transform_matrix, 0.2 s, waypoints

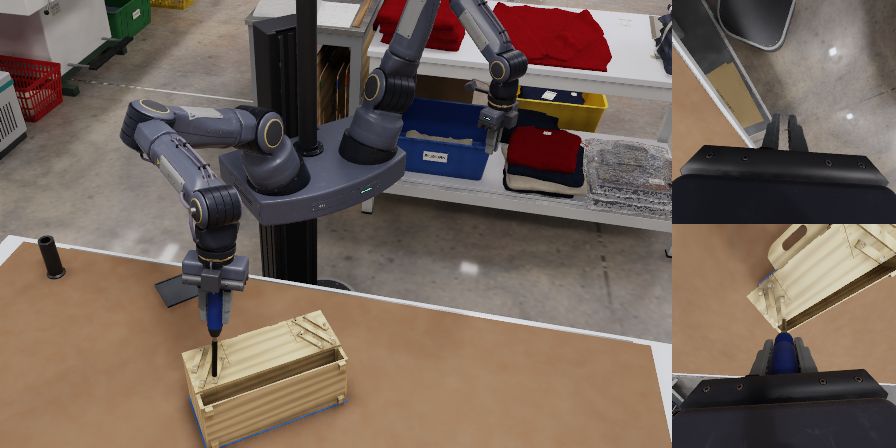R 509 -517 303, 12 -17 -98, 62 78 -6, 30. L 345 330 313, 0 -1 -100, -26 97 -1, 11. Base. Camera 1339 -799 1186, -66 43 -62, 54 84 2
right matrix: -0.775 0.621 0.120 0.509 0.601 0.782 -0.165 -0.517 -0.196 -0.056 -0.979 0.303; gripper: 0.030
left matrix: -0.965 -0.261 -0.004 0.345 -0.261 0.965 -0.011 0.330 0.007 -0.009 -1.000 0.313; gripper: 0.011
base: 0.000 0.000 0.000

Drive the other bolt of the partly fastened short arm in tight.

right matrix: -0.775 0.620 0.120 0.510 0.603 0.783 -0.154 -0.517 -0.189 -0.047 -0.981 0.301; gripper: 0.000
left matrix: -0.967 -0.254 0.008 0.344 -0.255 0.967 -0.008 0.330 -0.006 -0.010 -1.000 0.313
